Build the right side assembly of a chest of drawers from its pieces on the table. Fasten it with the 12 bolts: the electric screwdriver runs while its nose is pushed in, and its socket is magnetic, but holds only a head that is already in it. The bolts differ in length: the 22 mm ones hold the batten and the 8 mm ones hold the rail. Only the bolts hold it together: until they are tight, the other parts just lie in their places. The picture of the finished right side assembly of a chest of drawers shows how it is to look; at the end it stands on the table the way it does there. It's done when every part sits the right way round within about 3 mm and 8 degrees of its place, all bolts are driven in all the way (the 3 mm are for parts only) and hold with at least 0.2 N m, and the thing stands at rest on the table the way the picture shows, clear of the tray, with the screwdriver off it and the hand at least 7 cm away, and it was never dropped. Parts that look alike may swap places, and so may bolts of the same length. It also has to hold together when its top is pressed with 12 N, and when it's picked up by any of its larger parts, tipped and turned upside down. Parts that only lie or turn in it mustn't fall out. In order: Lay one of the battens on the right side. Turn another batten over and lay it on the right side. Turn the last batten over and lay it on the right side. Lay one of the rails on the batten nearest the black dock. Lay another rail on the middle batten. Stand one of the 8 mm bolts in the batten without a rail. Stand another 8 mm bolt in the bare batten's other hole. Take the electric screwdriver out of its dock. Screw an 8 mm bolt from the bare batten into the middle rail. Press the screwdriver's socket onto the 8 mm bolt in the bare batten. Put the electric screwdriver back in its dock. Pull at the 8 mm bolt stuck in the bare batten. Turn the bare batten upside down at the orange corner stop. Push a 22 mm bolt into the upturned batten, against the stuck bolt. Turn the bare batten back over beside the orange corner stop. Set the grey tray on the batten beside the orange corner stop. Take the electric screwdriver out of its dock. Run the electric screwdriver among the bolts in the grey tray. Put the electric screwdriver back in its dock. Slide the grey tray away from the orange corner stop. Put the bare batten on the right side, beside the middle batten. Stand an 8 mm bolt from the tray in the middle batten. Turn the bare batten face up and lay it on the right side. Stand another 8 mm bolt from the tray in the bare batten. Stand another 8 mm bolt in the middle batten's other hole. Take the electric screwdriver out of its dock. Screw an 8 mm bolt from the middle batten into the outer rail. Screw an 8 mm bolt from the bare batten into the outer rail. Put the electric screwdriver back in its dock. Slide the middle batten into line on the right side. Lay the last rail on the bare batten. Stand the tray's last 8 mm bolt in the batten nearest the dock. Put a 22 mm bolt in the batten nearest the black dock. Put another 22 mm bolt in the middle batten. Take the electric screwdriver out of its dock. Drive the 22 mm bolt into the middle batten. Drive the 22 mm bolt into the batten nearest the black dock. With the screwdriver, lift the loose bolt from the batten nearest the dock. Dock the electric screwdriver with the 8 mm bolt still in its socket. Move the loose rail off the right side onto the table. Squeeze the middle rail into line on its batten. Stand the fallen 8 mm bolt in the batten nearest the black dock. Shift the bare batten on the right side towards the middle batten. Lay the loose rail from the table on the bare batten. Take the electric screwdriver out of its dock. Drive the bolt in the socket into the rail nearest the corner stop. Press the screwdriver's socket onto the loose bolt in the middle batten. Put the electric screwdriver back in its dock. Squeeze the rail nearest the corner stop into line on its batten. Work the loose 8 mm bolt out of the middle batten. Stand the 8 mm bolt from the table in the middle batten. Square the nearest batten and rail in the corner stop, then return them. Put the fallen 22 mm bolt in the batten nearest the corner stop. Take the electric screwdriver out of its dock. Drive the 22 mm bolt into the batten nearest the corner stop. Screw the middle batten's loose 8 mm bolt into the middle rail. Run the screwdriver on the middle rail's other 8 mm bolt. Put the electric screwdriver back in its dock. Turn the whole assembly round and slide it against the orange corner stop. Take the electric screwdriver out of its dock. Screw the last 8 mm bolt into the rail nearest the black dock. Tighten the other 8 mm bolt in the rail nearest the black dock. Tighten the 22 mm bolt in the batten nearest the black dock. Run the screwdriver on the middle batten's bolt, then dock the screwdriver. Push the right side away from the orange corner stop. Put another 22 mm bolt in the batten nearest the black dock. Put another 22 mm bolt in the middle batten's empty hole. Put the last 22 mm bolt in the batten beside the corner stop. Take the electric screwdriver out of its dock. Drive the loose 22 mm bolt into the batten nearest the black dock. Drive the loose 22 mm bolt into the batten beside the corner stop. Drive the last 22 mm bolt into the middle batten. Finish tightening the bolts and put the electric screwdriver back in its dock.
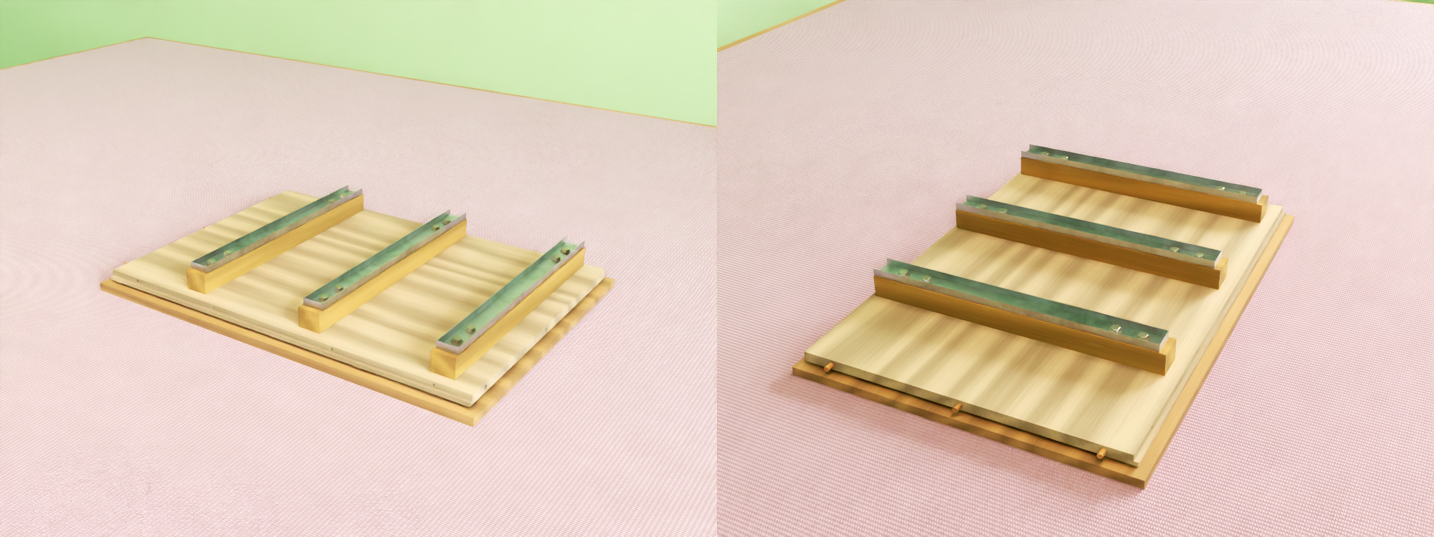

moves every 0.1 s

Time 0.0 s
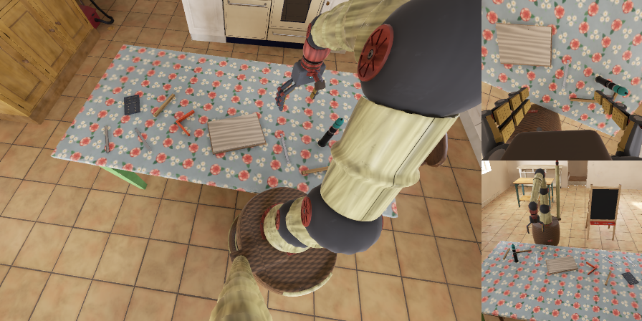C566 R555649380501600501595499532132e544530288

R500498499
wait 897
R501499498500500500460
R504502497500500500460
R509506494500501500460
R517511490500502500500
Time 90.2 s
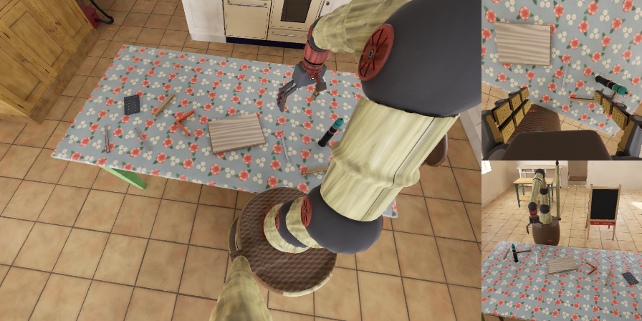C566 R557651379500600501595499531131e545530288

R525516487501503500500
R532521485501504500460
R537525482500505499460
R540527480500505499460
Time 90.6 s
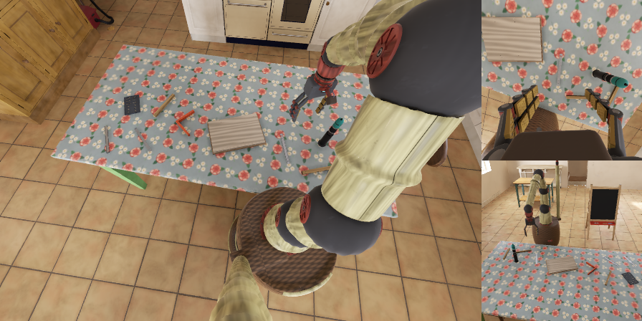C566 R570660373500600501597500526097e548531289

R541529478500504499460
R541529478500505499460
R542528479500505499460
R542527479500505499500
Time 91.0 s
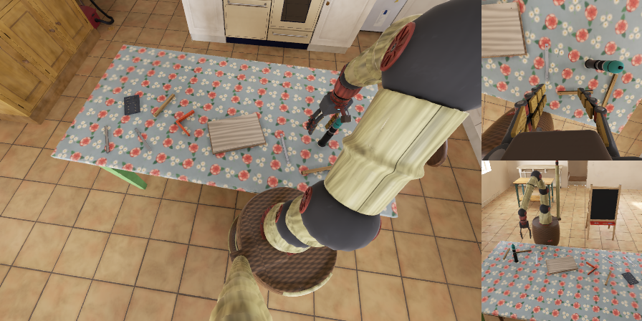C566 R585671366500600501598500520071e555534293

R542527479500505499500
R542527480500505499500
R543527481500504498500
R543529483500504498500
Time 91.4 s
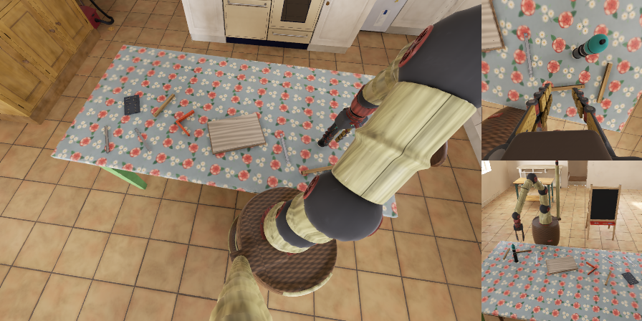C566 R604684358499600501599501513045e566539298

R544529486500505499500
R544528491500505499500
R544528495500505498500
R544529497500505498500
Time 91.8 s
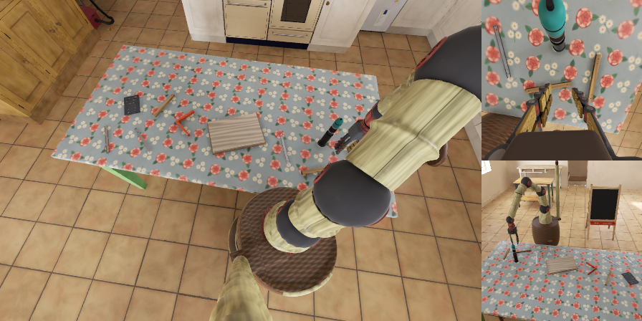C566 R622697353499600501600501506045e580547304

R545529497500505499500
R545528497500505499500
R543528497500504498500
R538527497500504498500
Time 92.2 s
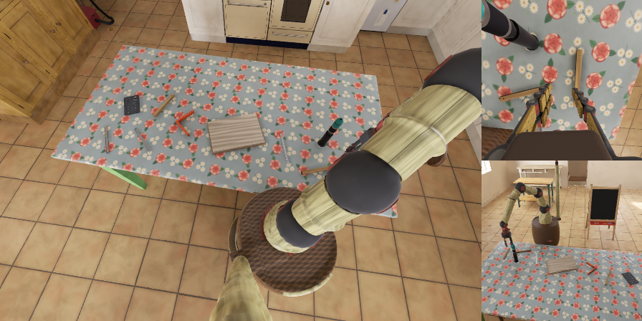C566 R643711352500600500600500498045e594559310

R532525497501504498500
R524520498
R516516498500501499500
R508510499500501499500
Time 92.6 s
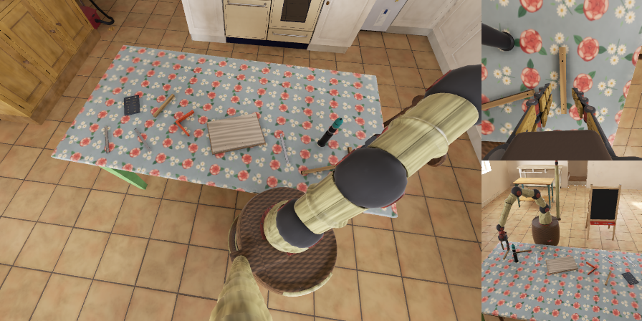C566 R654721351500600500600500494045e603568312

R503506499
hold
hold
hold
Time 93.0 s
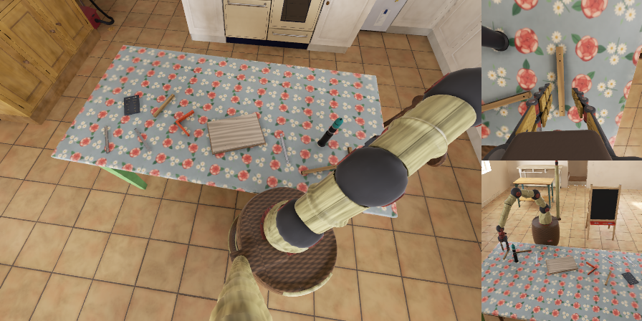C566 R655723351501600501600499493045e604570312

hold
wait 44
R499499499500500500490
R499501499
R499503500
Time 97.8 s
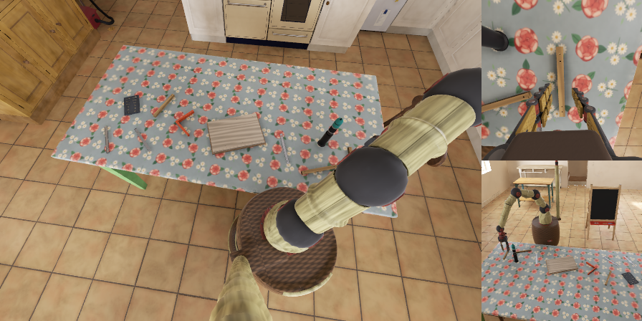C566 R655724351501600500600499493045e604570313

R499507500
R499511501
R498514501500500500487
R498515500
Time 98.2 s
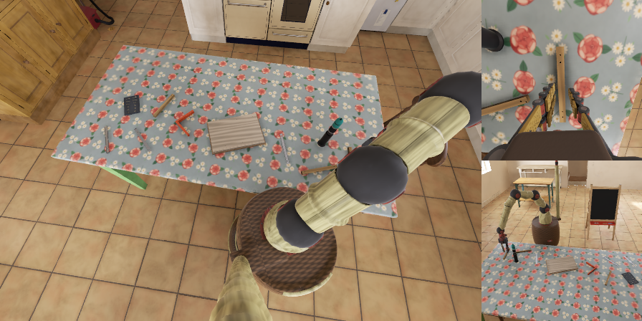C566 R655729352501600500600499493028e606573314

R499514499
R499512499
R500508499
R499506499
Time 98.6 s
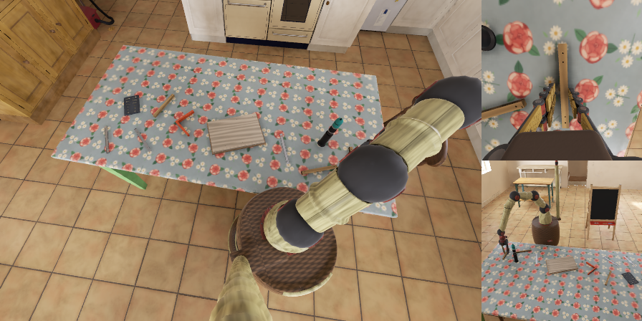C566 R655735352501600500600499493028e608577316

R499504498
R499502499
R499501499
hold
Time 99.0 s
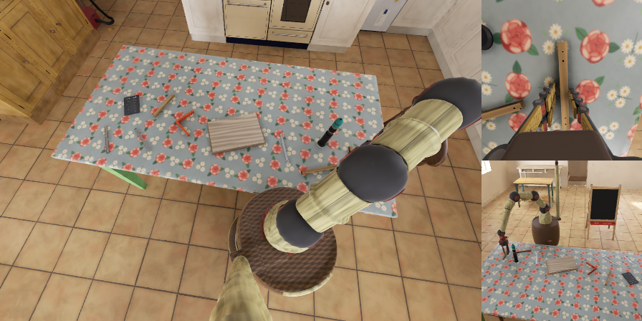C566 R655736352501600500600499493028e608579316

hold
R499498499
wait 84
R499497499
R499495499
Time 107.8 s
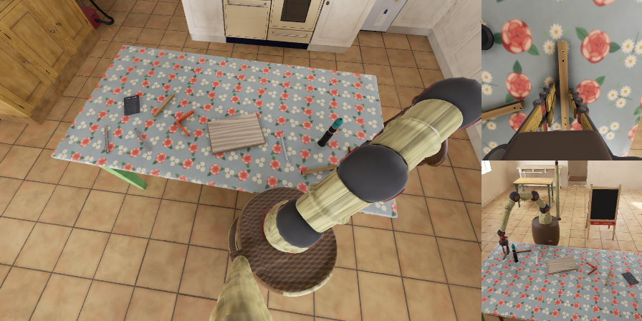C566 R654736352501600500600499493028e608579316

R500493499
R501490500
R501490500
R502492501
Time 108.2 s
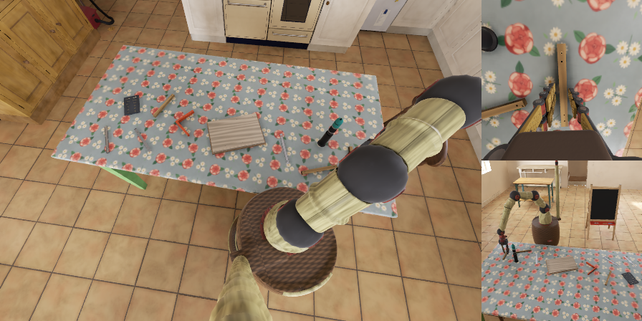C566 R655733352501600500600499493028e608577316

R502498500
R502502500
R500505500
R500506500
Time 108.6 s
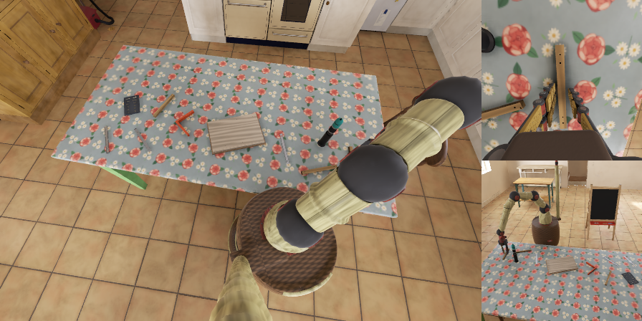C566 R656734353501600500600499493028e608578316

R499505499
R500502499
R500500499
hold
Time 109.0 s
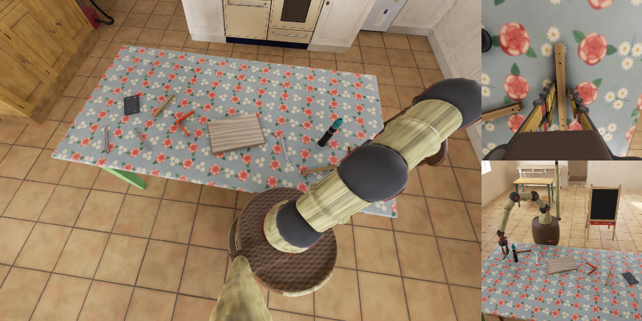C566 R656736353501600500600499493028e609579317

hold
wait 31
R499498499501500500472
hold
hold
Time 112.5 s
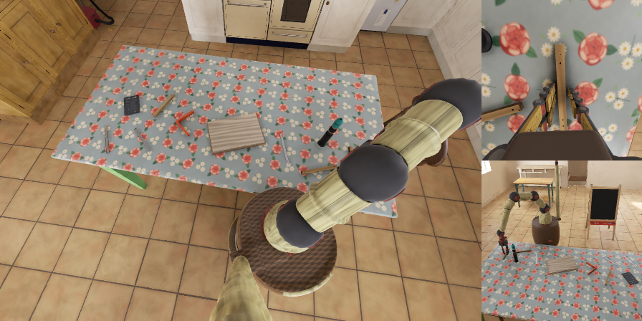C566 R656736353501600501600499493028e609579316

hold
hold
hold
hold
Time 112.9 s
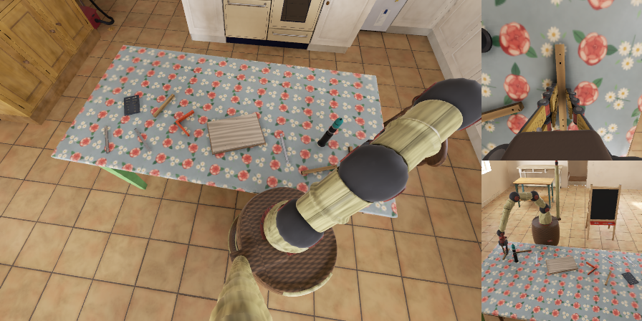C566 R656736353501600501600499493016e609579316

hold
hold
hold
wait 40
R499496499
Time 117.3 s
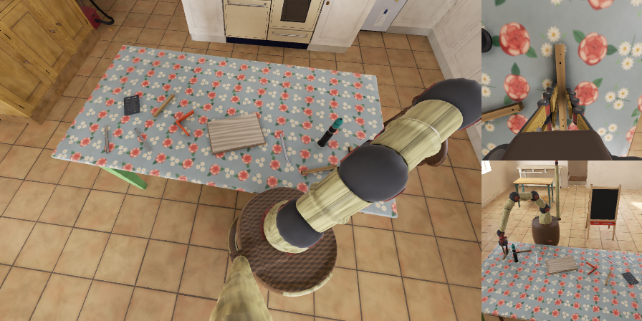C566 R656736353501600501600499493016e609579316

R499492499
R500486499
R500480499
R500474500
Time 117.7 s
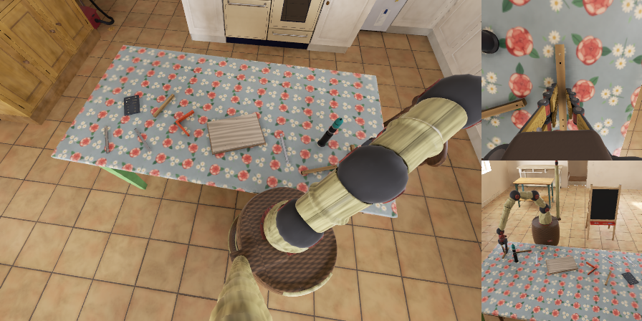C566 R656730353501600501600499493016e607576315

R499469501
R498466507499499500500
R496466513
R493466523500499500500
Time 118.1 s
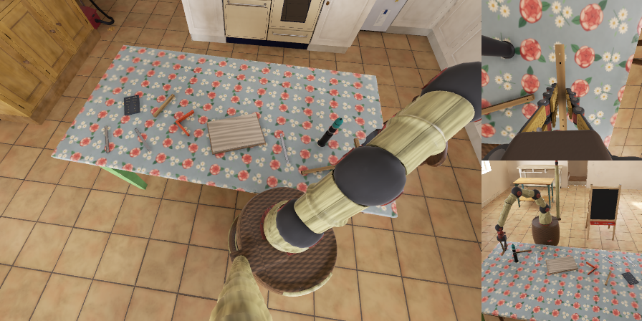C566 R655718356501600500600499494016e602568314

R491465530500499500500
R489464536500498500500
R489464538500498501500
R491464540501498501500
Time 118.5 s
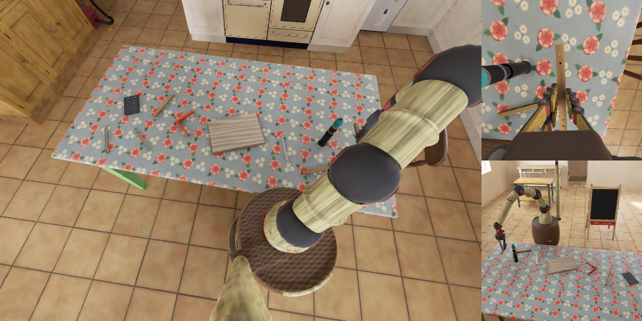C566 R650702373501600500600499497016e595562317

R492464540501498501500
R491464540501498500500
R490464540500498500500
R489464539500498500500
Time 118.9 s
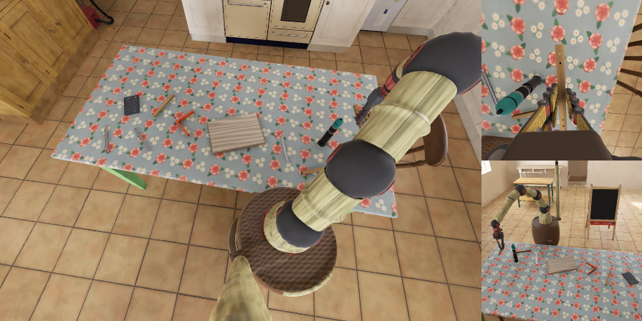C566 R647687391501600500600499500016e590560322

R489465539501498500500
R490465539501498500500
R491464539500498500500
R491463539500498500500
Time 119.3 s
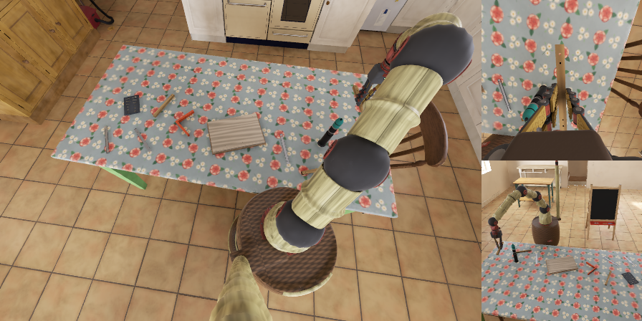C566 R643674406501600500600499502016e586561327

R489464538501498501500
R487467536501498500500
R484472532501498500500
R477484523501498500500
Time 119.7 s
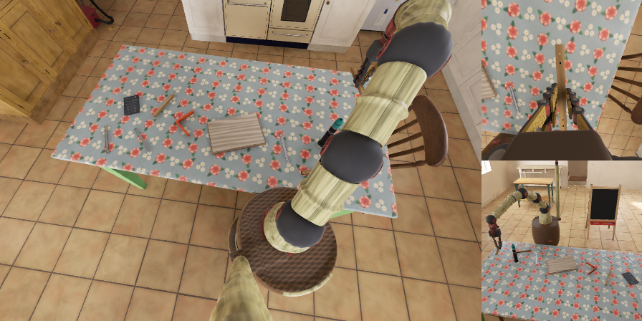C567 R636660423501600501600499506016e584564334

R470495514501498500500
R463507504500498500500
R458514496500498500500
R454521492
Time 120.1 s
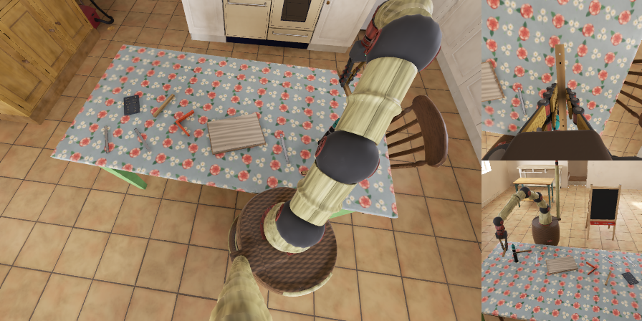C567 R623663424501600500600499508016e577561334

R452523491501498501500
R451525491500498501500
R450524492500498500500
R451523492500498500500
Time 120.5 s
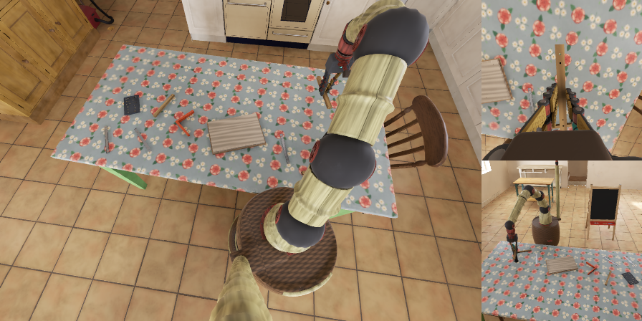C566 R600676421501600501599498511016e568558333

R452523491500498501500
R453523490500498501500
R454523490500498501500
R453522490500498501500
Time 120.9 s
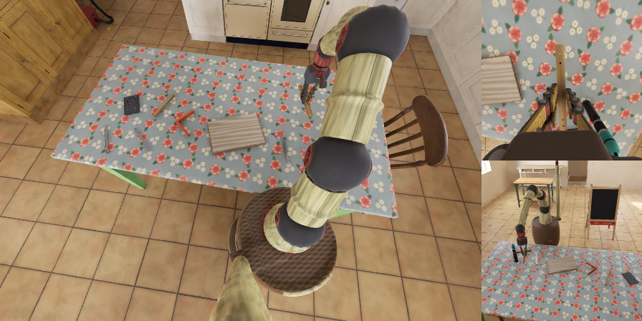C566 R580687418501600501599499514016e560557333

R452522490500498501500
R451522490500498500500
R451522491500498500500
R452522490500498501500
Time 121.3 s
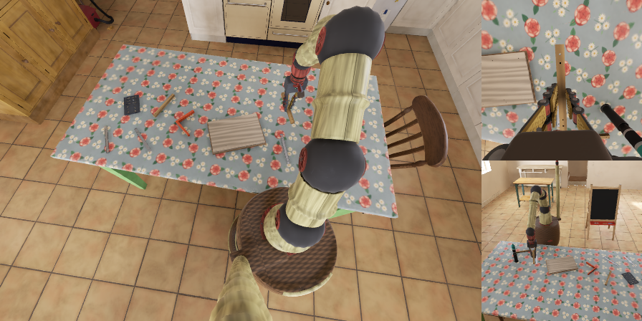C566 R559697414501600501599499517016e551558335

R452523489500498501500
R452523489501498501500
R452524490501498501500
R454523492500498501500
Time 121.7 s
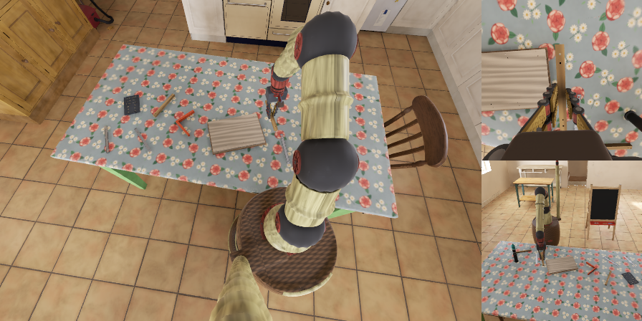C566 R542706411501600501598499520016e541561337

R456523493500498500500
R463522494
R472522494500499501500
R483520496
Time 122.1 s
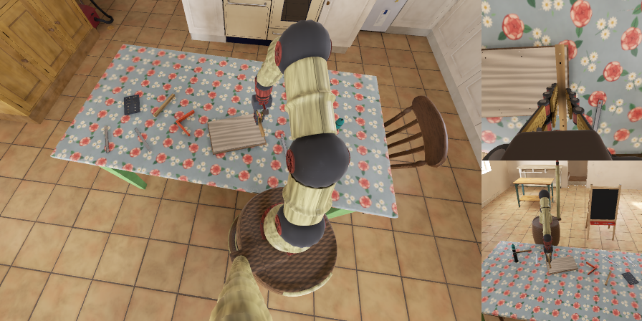C566 R525718408501600501598499522016e533567341

R491516498
R497511499
R500506499
R501502500
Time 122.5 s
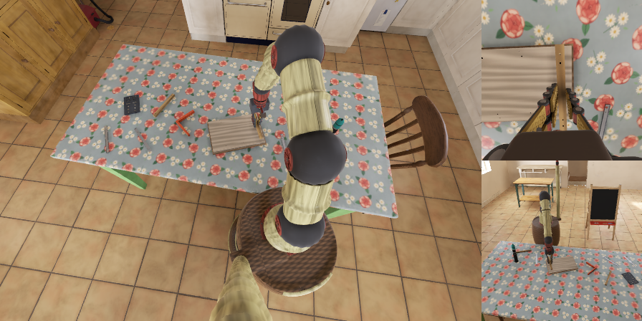C566 R523723408500600501598500522016e532570343

hold
hold
R501498499
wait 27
R500498499
hold
hold
hold
hold
hold
hold
hold
hold
hold
hold
hold
hold
hold
hold
hold
hold
R500499499
R500501499
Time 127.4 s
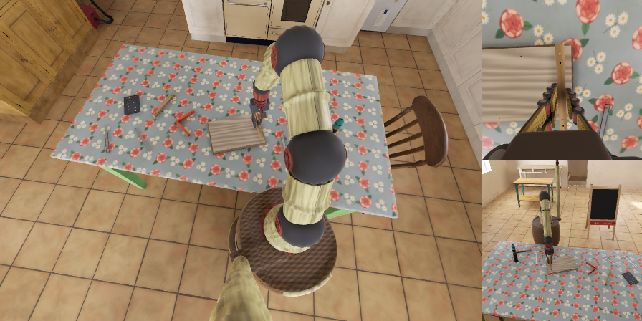C566 R524723408500600501598500522016e532571343

R500503500
R501505500
R501507500501500500500
R501508500
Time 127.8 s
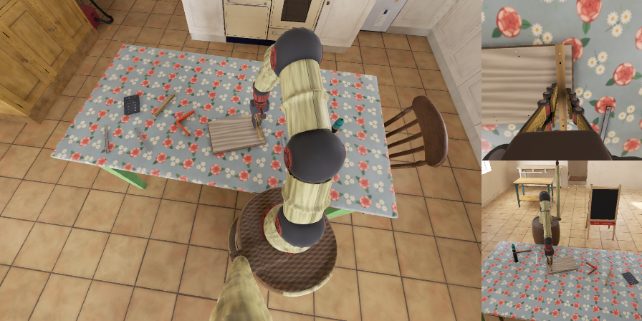C566 R524726408500600501598500522016e532573345

R500507499
R500507499
R500507499
R501506499
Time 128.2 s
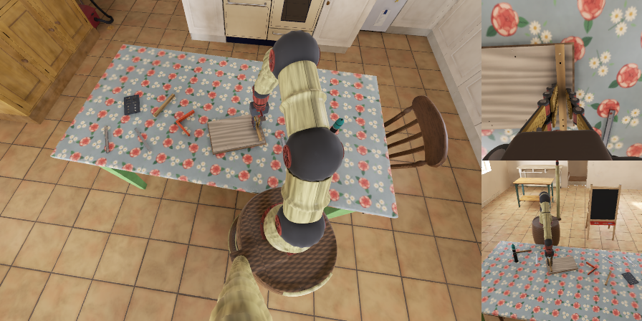C566 R524730408500600501598500522016e531575346

R501504499
R501502499
R500501499
R500501499
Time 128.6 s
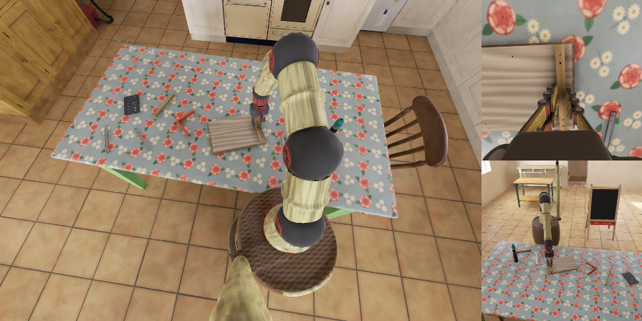C566 R524732408500600501598500522016e531577347

hold
hold
hold
hold
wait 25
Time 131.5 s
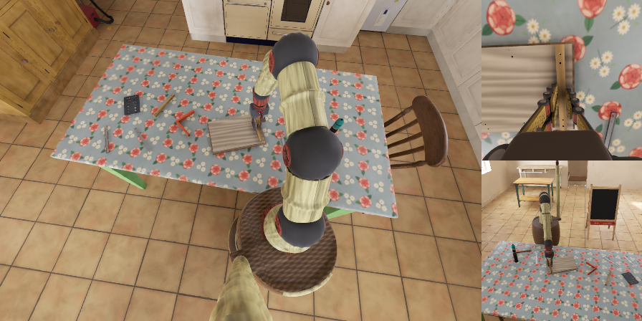C566 R524732409500600502598500522016e531577347

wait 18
R500499499500499499515
R500499499500499499514
R500499499500500500500
hold
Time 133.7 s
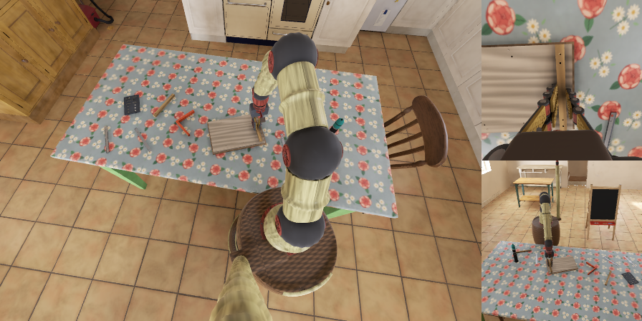C566 R524732409501600502598499522016e531577347

hold
R500499499
hold
hold
hold
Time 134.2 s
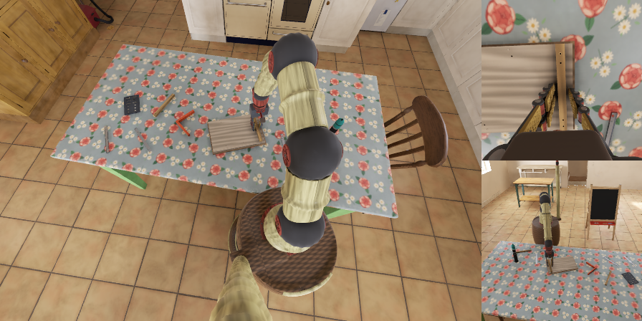C566 R524732408501600502598499522030e531577347

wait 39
R500497499
R500494499
R500490499
R501484499
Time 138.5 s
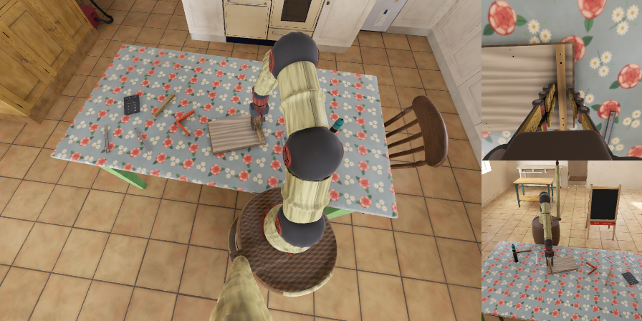C567 R524730408501600502598499522030e531575346

R502479499
R503476497500501500500
R507475494500504500515
R515479488499508500500
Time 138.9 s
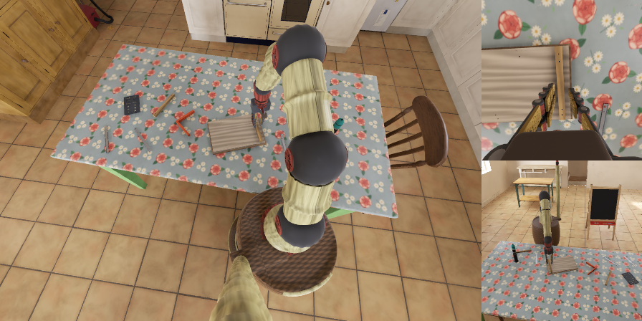C566 R525721407501600502598499520030e533569342

R523484481499512500500
R531492474500516500500
R536496469500520500500
R540499467500522500500
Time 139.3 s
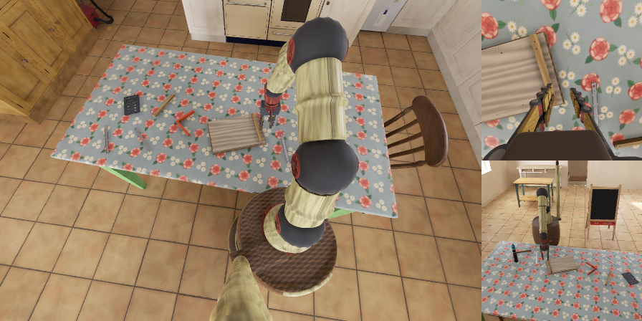C566 R538718397500600502600500497042e539562336

R541499467500522500500
R541499467499522500500
R540498467499523499500
R541498468499523499500
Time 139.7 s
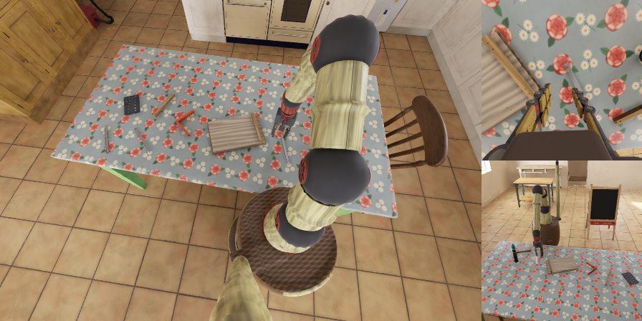C566 R555718384500600501593500464045e549558329

R541498468500522499500
R540499467500522499500
R540500464499522499500
R541499462499523500500
